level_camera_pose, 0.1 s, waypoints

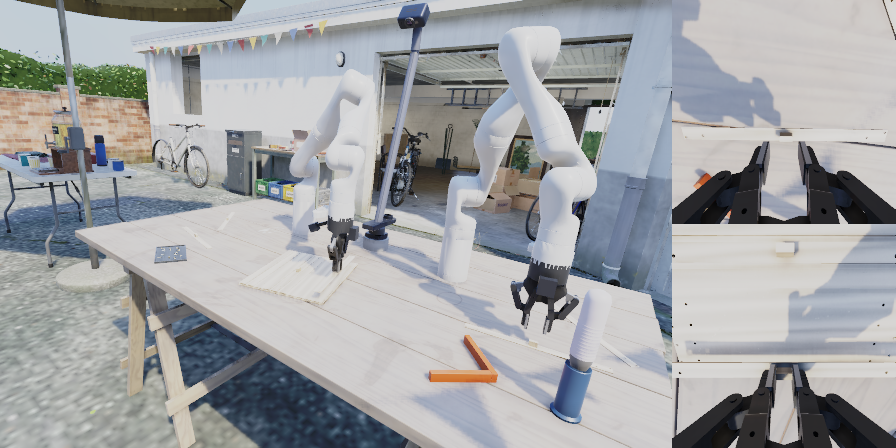R 29 401 989, -1 100 0, 35 0 94, 17. L 477 401 712, 1 100 0, 87 -1 -49, 32. Camera 466, 2 27 96, 100 -6 0
R507600497499600500535500594017 L619600428501600500587499451032

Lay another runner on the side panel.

R507606498500600500535500594000 L619607427500600499587500452032
